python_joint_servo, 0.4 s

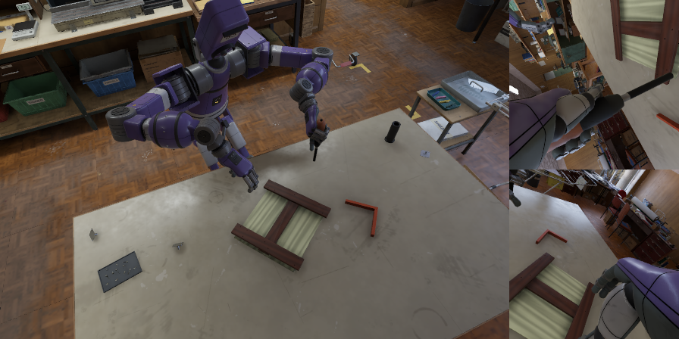R joints 151 58 -110 106 90 -59 29, 557 -212 291, 0 -1 -100, 94 34 -1, 68, tips 15 5 124, 21 88 126, 4 88 125, -13 89 122. L joints 113 50 -77 118 30 -59 -18, 631 139 309, 86 37 -35, -36 93 12, 0, tips 65 -96 78, 21 -36 80, 6 -31 73, -11 -31 70. Torso joints 380. Base. Camera 1080 -513 1119, -51 34 -79, 61 79 -5
right.servo_j([2.634, 1.020, -1.925, 1.848, 1.567, -1.028, 0.511])
right.gripper.move(0.068)
right.move_thumb(0.015, 0.005, 0.124)
right.move_index(0.021, 0.088, 0.126)
right.move_middle(0.004, 0.088, 0.125)
right.move_ring(-0.013, 0.089, 0.122)
left.servo_j([1.964, 0.878, -1.338, 2.065, 0.525, -1.022, -0.314])
left.gripper.move(0.000)
left.move_thumb(0.065, -0.096, 0.078)
left.move_index(0.021, -0.036, 0.080)
left.move_middle(0.006, -0.031, 0.073)
left.move_ring(-0.011, -0.031, 0.070)
torso.move(0.380)
base.move(0.000, 0.000, 0.000)

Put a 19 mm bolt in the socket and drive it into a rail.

right.servo_j([2.635, 1.021, -1.924, 1.848, 1.567, -1.028, 0.511])
right.move_middle(0.004, 0.089, 0.125)
left.servo_j([1.967, 0.865, -1.336, 2.063, 0.533, -1.018, -0.323])
left.move_thumb(0.065, -0.096, 0.079)
left.move_index(0.021, -0.036, 0.076)
left.move_middle(0.005, -0.032, 0.066)
left.move_ring(-0.011, -0.032, 0.064)
